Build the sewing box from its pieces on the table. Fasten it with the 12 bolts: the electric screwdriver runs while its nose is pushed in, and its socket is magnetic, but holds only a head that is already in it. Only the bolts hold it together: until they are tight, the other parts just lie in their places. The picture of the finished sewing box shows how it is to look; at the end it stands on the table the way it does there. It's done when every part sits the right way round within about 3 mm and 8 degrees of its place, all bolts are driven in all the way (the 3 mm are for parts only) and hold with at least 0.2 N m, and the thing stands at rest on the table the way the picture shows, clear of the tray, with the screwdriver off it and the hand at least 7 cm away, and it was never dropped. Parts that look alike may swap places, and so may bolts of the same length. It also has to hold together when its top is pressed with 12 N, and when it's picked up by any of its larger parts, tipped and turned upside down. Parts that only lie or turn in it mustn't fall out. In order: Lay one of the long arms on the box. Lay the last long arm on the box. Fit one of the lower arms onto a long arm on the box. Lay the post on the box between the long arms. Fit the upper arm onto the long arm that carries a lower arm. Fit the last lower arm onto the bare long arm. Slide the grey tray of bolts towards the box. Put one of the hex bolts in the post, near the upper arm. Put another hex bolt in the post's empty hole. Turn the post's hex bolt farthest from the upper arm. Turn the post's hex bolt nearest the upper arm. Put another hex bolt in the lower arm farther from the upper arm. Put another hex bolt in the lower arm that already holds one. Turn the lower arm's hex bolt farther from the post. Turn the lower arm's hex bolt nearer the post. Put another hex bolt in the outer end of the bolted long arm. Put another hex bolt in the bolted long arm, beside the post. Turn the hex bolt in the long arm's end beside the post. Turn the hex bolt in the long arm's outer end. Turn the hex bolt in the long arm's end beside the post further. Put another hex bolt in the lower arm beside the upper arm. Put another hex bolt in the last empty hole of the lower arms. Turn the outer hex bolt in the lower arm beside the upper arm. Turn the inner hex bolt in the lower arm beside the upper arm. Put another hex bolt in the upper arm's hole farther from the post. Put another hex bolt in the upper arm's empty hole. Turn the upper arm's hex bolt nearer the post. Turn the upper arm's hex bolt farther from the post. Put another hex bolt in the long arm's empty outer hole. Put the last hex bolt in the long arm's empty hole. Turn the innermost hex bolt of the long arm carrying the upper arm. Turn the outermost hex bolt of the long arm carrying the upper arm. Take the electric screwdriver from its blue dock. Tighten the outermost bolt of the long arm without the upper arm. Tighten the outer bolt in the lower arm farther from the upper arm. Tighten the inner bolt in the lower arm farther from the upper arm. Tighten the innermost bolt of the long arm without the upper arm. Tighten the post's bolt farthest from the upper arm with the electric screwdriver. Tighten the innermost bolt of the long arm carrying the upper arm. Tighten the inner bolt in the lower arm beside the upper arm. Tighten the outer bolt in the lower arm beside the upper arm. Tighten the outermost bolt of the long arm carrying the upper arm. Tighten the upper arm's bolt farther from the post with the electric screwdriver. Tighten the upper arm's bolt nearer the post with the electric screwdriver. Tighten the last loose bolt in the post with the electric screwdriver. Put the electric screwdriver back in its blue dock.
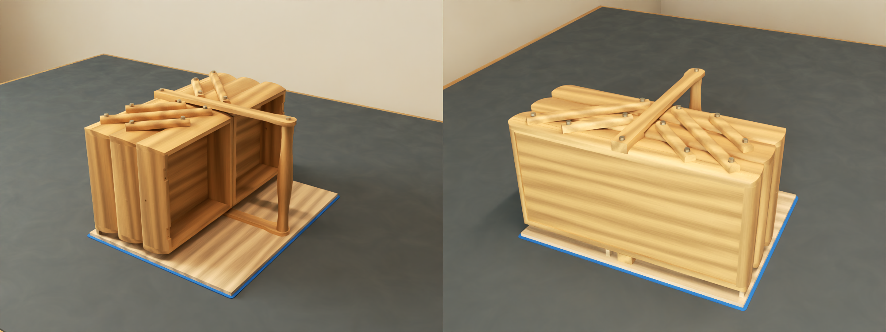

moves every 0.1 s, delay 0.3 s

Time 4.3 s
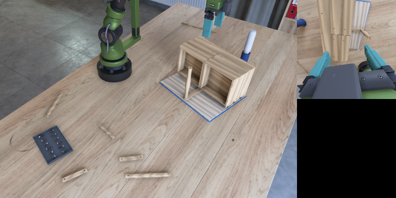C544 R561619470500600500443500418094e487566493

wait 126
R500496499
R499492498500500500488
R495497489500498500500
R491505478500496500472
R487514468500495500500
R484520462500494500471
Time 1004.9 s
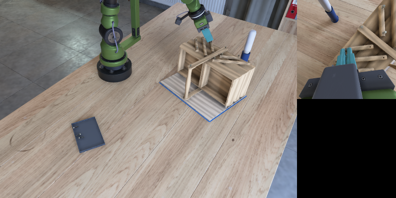C544 R569645499551586502498503400006e470561502

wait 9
R500501500
R500501501500501500500
R499501501500501501500
hold
hold
R501501500
hold
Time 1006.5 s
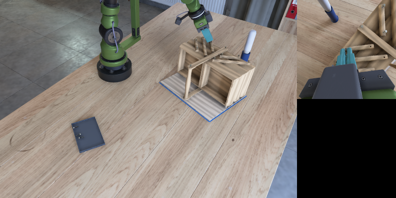C544 R569646499551586502497504400006e470561502

R500501499
R500501499
R500501500
hold
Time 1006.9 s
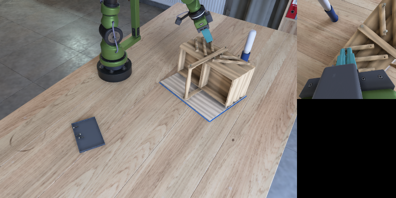C544 R569646499550586502497503400006e470562503

hold
hold
hold
hold
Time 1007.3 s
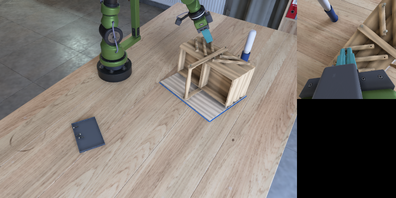C544 R569646499550586502497503400006e470562503

hold
hold
hold
hold
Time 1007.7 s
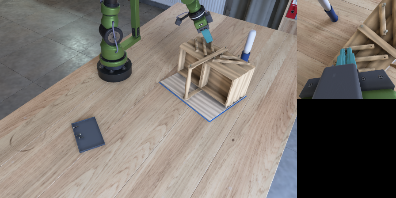C544 R569646499550586502497503400006e470562503

hold
hold
hold
hold
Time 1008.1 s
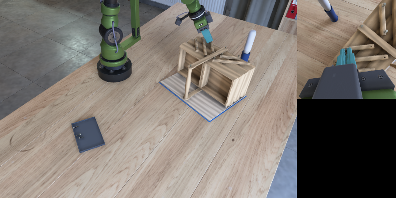C544 R569646499550586502497503400006e470562503

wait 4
R499501500
R499502500500501500500
R499502500
hold
R500502500
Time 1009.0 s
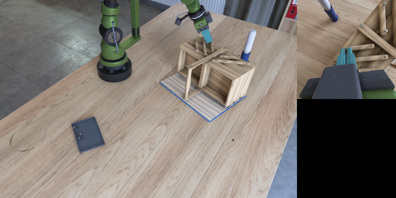C544 R568647499550586502497504400006e470562503

hold
R500502500
hold
R500502500
